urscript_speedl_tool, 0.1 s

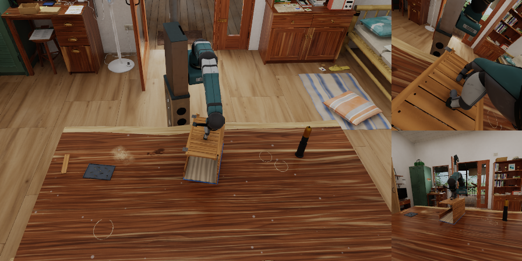R 60 1080 1112, -20 98 4, 17 0 98, 17, tips 17 23 107, 18 65 108, 6 45 63. Base. Camera 1282, 1 69 73, 100 -1 0

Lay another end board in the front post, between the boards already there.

speedl(in_tool([0.010, -0.001, -0.051, 0.00, 0.00, 0.00]), a=5)
rq_move(193)
set_thumb([0.000, -0.018, -0.001])
set_index([-0.005, 0.046, -0.001])
set_middle([0.000, -0.010, 0.035])
set_base([0.000, 0.000, 0.00])
